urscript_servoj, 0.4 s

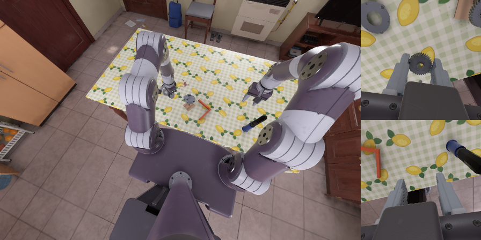R joints 5 26 12 101 0 40 0, 461 -224 293, 1 0 -100, -8 -100 0, 50. L joints 11 36 36 87 -1 20 -44, 440 261 136, 1 0 -100, -55 -83 -1, 38. Torso joints 794. Base. Camera -4 20 884, 35 13 -93, 35 -94 0
servoj([0.0861, 0.4619, 0.2103, 1.7708, -0.0033, 0.6935, 0.0012]) # right
rq_move(120) # right
servoj([0.1844, 0.6345, 0.6216, 1.5263, -0.0099, 0.3535, -0.7629]) # left
rq_move(153) # left
set_torso([0.794])
set_base([0.000, 0.000, 0.0000])

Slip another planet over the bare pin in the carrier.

servoj([0.0866, 0.4612, 0.2105, 1.7716, -0.0021, 0.6926, -0.0003]) # right
servoj([-0.0712, 0.5947, 0.6174, 1.5517, 0.0158, 0.3715, -0.8540]) # left
rq_move(181) # left
